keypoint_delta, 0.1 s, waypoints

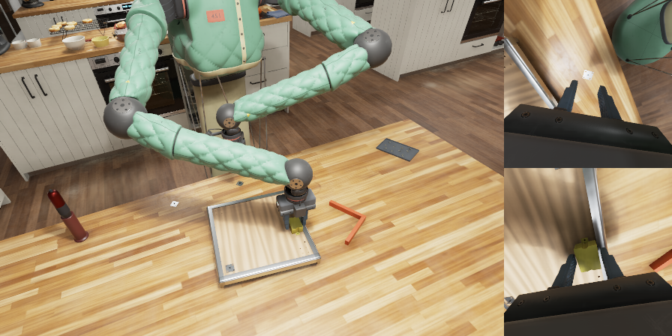R 87 768 650, 0 100 0, 97 0 23, 46. L -111 723 910, 0 100 0, 35 0 93, 38. Base. Camera 821, -4 63 77, 100 7 0

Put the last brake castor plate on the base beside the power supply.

R500480501499500500500500499 L500500500 B500500501
